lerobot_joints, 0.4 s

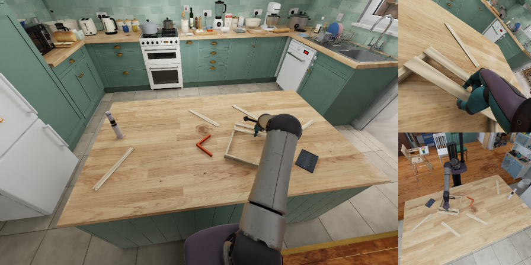R joints 31 68 6 57 -14 18 10, 705 -334 42, 0 -1 -100, 87 -48 0, 17, tips 15 24 124, 15 67 125, 7 45 63, -10 42 57, -22 42 52. Torso joints 662. Base. Camera 24 141 790, 70 -9 -71, -13 -99 0
{"j1.pos": 31.2, "j2.pos": 67.6, "j3.pos": 5.6, "j4.pos": 57.4, "j5.pos": -13.8, "j6.pos": 18.0, "j7.pos": 9.8, "grip.pos": 17, "thumb_x.pos": 14.7, "thumb_y.pos": 24.1, "thumb_z.pos": 124.5, "index_x.pos": 15.2, "index_y.pos": 67.0, "index_z.pos": 125.4, "middle_x.pos": 6.6, "middle_y.pos": 44.8, "middle_z.pos": 63.2, "ring_x.pos": -9.7, "ring_y.pos": 42.1, "ring_z.pos": 56.7, "little_x.pos": -21.7, "little_y.pos": 41.7, "little_z.pos": 51.6, "t1.pos": 661.7, "forward.pos": 0.0, "left.pos": 0.0, "turn_left.pos": 0.0}

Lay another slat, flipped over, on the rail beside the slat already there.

{"j1.pos": 31.0, "j2.pos": 68.1, "j3.pos": 5.5, "j4.pos": 57.0, "j5.pos": -13.8, "j6.pos": 17.9, "j7.pos": 9.9, "grip.pos": 2, "thumb_x.pos": 14.8, "thumb_y.pos": 32.9, "thumb_z.pos": 122.6, "index_x.pos": 16.2, "index_y.pos": 59.1, "index_z.pos": 123.3, "middle_x.pos": 6.6, "middle_y.pos": 44.8, "middle_z.pos": 63.6, "ring_x.pos": -9.8, "ring_y.pos": 42.1, "ring_z.pos": 56.8, "little_x.pos": -21.2, "little_y.pos": 41.6, "little_z.pos": 51.4, "t1.pos": 661.7, "forward.pos": 0.0, "left.pos": -0.1, "turn_left.pos": 0.0}
